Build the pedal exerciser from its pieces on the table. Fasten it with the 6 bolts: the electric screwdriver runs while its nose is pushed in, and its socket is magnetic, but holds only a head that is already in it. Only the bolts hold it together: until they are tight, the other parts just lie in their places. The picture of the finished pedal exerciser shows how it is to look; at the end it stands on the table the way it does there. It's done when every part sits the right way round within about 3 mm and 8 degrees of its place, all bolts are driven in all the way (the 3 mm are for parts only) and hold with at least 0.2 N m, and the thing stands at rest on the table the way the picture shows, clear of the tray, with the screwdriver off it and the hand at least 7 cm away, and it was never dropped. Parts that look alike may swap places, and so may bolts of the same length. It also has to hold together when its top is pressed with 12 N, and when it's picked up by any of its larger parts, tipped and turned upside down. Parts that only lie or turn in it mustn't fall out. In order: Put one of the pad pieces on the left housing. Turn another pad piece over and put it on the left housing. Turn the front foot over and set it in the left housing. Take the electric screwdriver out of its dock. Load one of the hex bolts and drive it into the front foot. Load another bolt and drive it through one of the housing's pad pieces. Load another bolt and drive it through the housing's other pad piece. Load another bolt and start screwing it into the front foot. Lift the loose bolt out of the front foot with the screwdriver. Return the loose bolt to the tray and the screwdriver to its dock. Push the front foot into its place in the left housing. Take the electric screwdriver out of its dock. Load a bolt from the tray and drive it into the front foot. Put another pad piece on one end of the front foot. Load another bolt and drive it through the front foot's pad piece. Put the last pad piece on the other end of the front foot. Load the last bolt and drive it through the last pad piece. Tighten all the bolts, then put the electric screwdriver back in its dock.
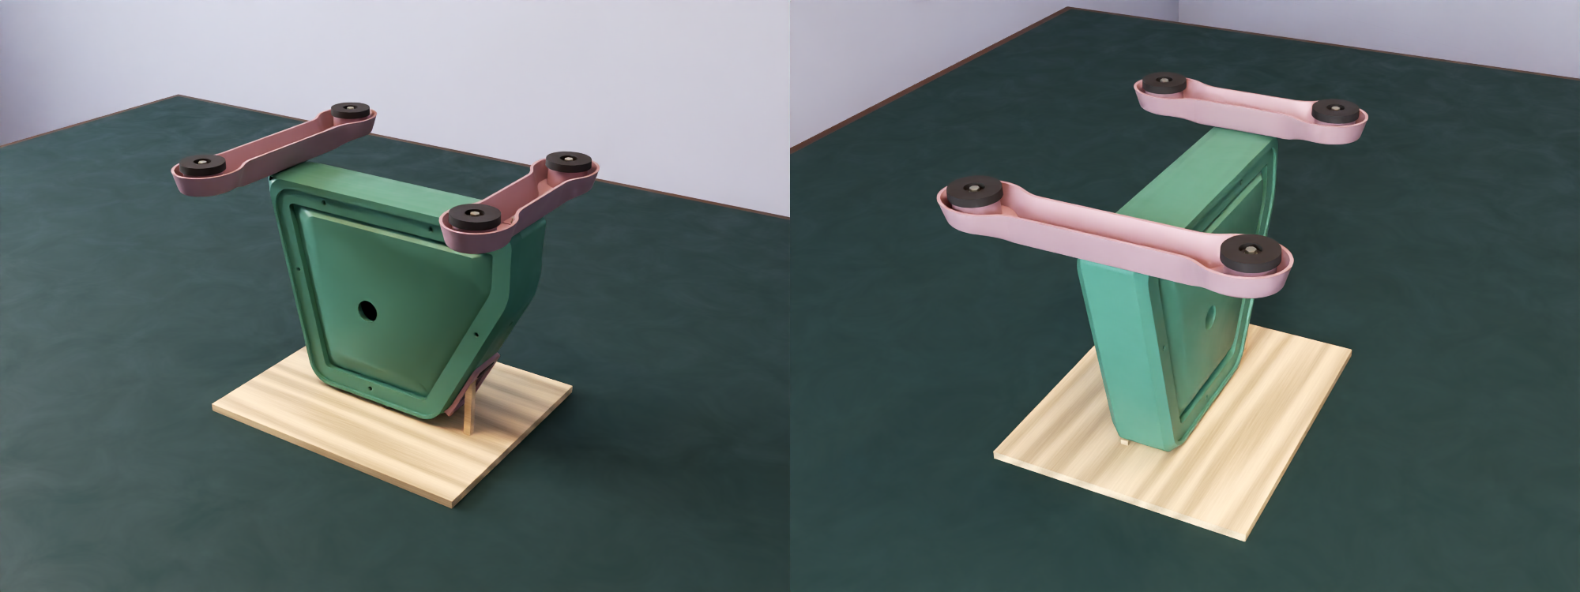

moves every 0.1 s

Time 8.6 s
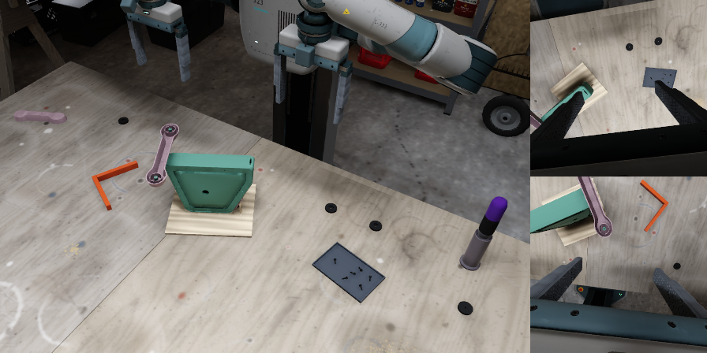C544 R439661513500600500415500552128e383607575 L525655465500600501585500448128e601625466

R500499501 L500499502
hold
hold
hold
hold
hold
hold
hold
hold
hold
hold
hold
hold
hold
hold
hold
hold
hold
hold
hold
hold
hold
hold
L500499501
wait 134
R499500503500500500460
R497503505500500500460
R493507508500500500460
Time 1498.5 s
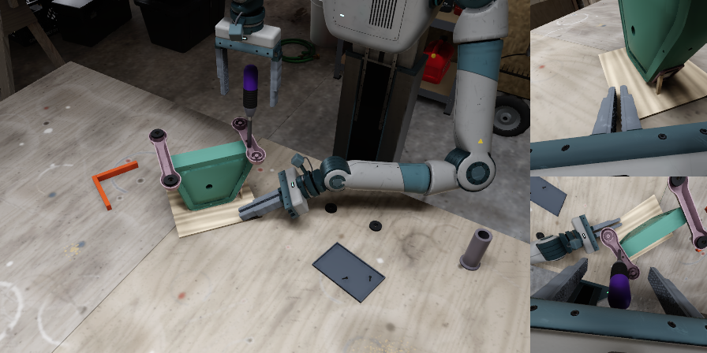C544 R493659482499600500407500537110e431597540 L486738462412546489488501599008e630707475

hold
hold
hold
hold
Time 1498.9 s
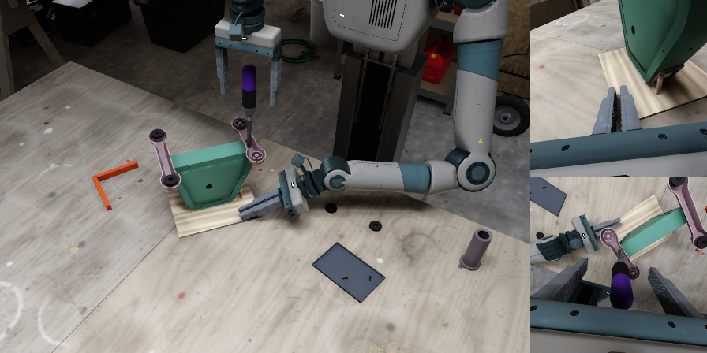C544 R493659482499600500407500537110e431597540 L486738462412546489488501599008e630707475

hold
hold
hold
hold
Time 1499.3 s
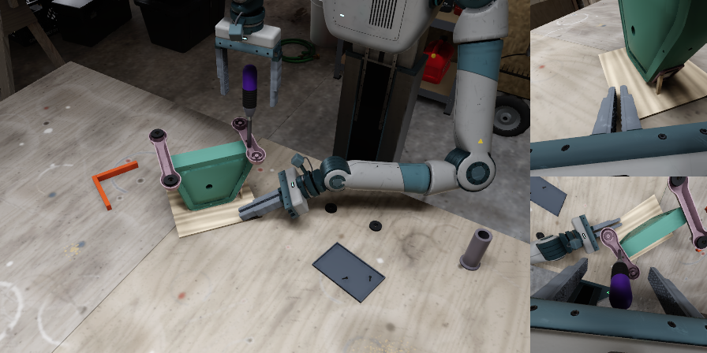C544 R493659482499600500407500537110e431597540 L486738462412546489488501599008e630707475

hold
hold
hold
hold
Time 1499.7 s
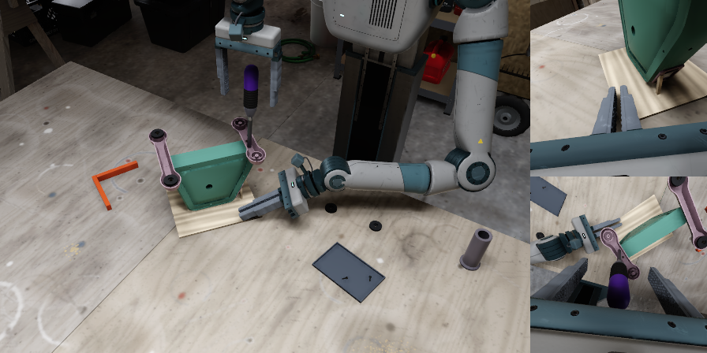C544 R493659482499600500407500537110e431597540 L486738462412546489488501599008e630707475

hold
hold
hold
hold
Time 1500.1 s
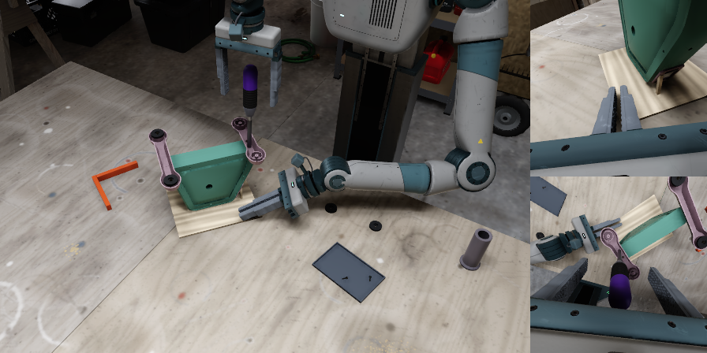C544 R493659482499600500407500537110e431597540 L486738462412546489488501599008e630707475

hold
hold
hold
hold
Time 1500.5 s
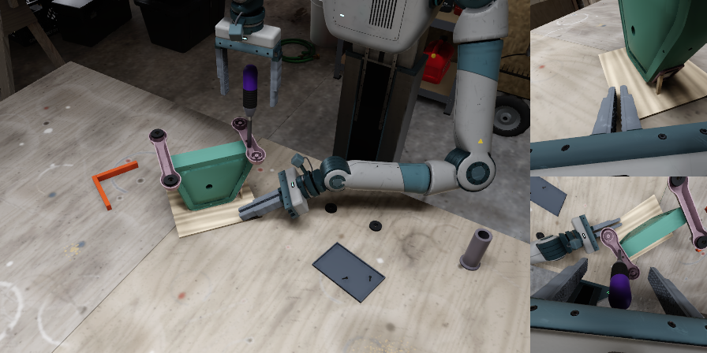C544 R493659482499600500407500537110e431597540 L486738462412546489488501599008e630707475

hold
hold
hold
hold
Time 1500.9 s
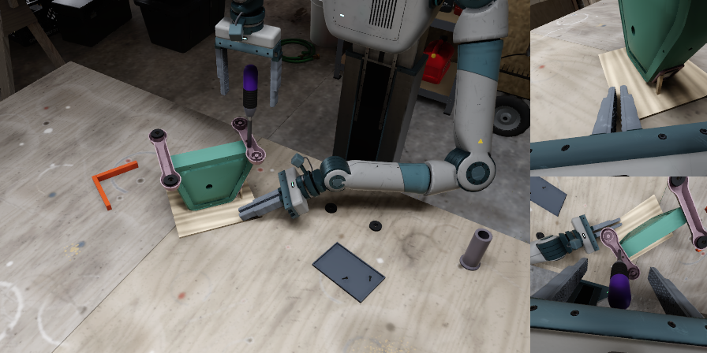C544 R493659482499600500407500537110e431597540 L486738462412546489488501599008e630707475

hold
hold
hold
hold
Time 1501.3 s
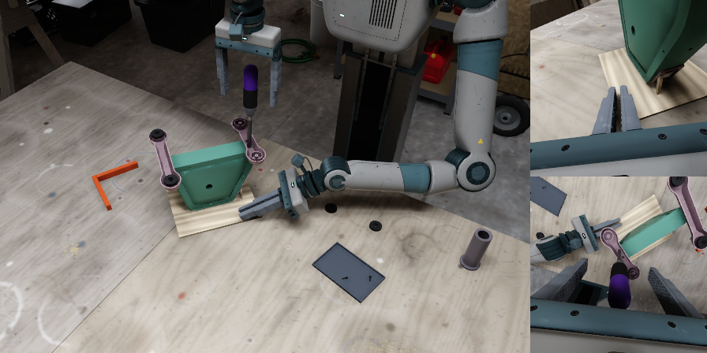C544 R493659482499600500407500537110e431597540 L486738462412546489488501599008e630707475

hold
hold
hold
hold
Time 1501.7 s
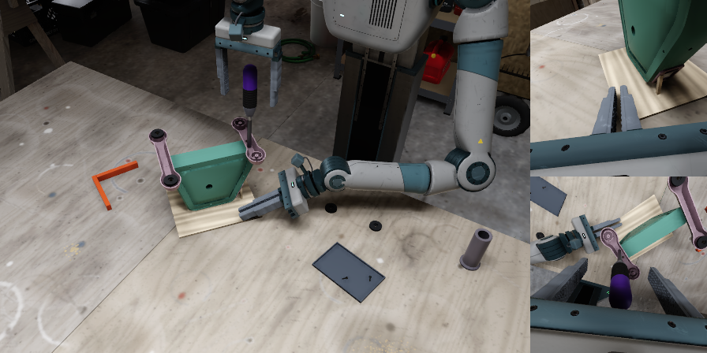C544 R493659482499600500407500537110e431597540 L486738462412546489488501599008e630707475

hold
hold
hold
hold
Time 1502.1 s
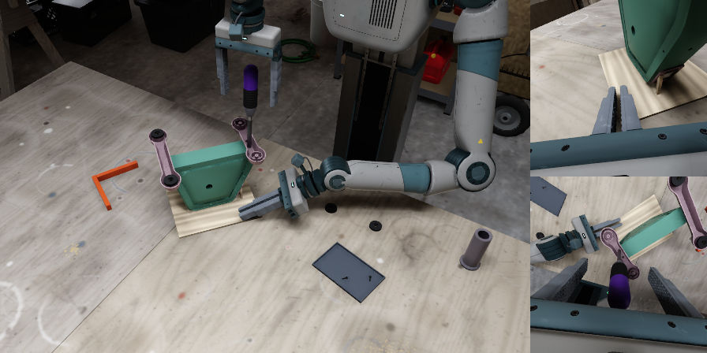C544 R493659482499600500407500537110e431597540 L486738462412546489488501599008e630707475

hold
hold
hold
hold
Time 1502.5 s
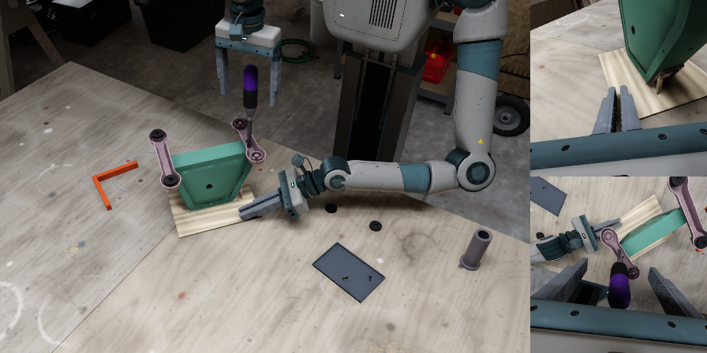C544 R493659482499600500407500537110e431597540 L486738462412546489488501599008e630707475

hold
hold
hold
hold
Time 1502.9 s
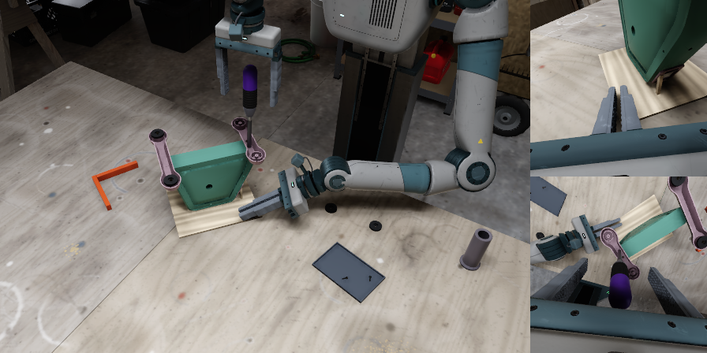C544 R493659482499600500407500537110e431597540 L486738462412546489488501599008e630707475

hold
hold
hold
hold
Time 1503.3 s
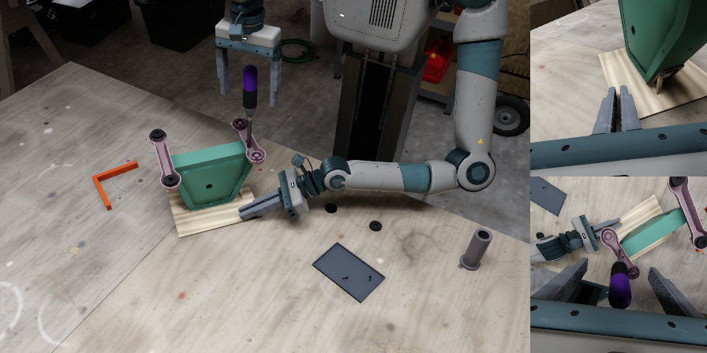C544 R493659482499600500407500537110e431597540 L486738462412546489488501599008e630707475

hold
hold
hold
hold
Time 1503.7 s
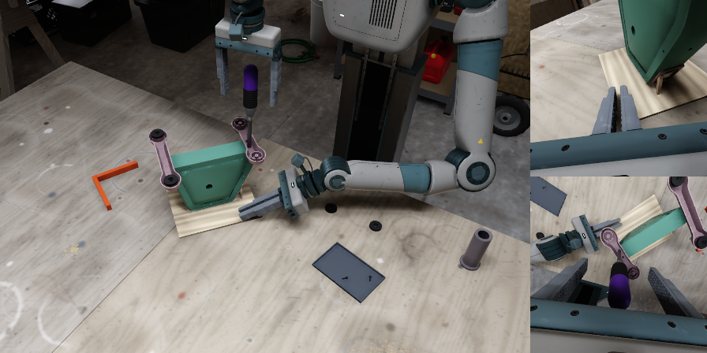C544 R493659482499600500407500537110e431597540 L486738462412546489488501599008e630707475

hold
hold
hold
hold
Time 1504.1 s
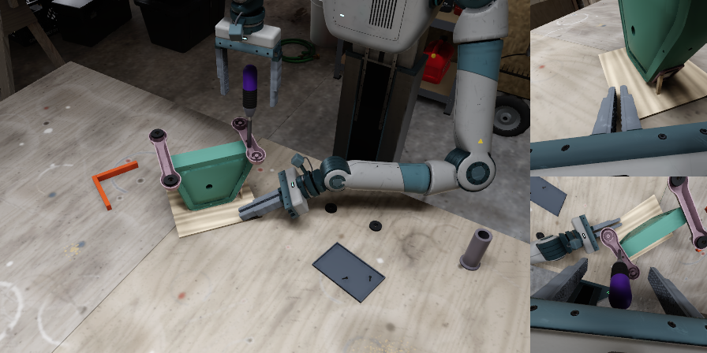C544 R493659482499600500407500537110e431597540 L486738462412546489488501599008e630707475

hold
hold
hold
hold
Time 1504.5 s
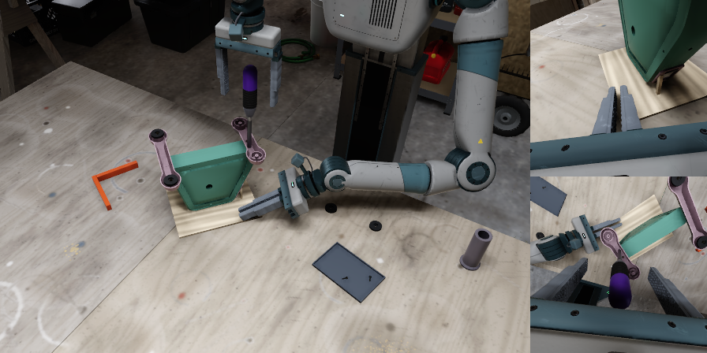C544 R493659482499600500407500537110e431597540 L486738462412546489488501599008e630707475

hold
hold
hold
hold
